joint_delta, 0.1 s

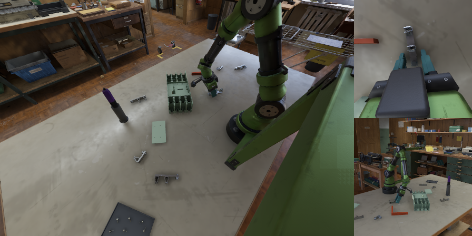R joints -15 27 -23 129 -33 44 119, 275 -111 20, -20 -38 -91, -89 46 0, 42. Camera 31 449 536, 41 -41 -81, -71 -71 0

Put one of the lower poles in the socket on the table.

R501502500501501495502500
